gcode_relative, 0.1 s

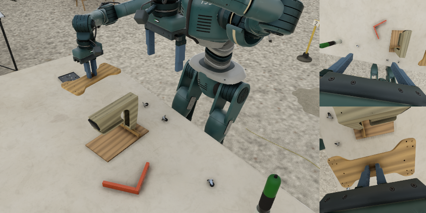R 524 -157 239, 0 0 -100, 97 24 0, 17. L 481 260 462, 0 0 -100, 0 -100 0, 110. Base. Camera 902 787 800, -49 -64 -60, -79 61 0

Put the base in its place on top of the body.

T1 G91 G1 X1.4 Y23.0 Z0.8 A0.1 B0.0 C-0.7 S0.0
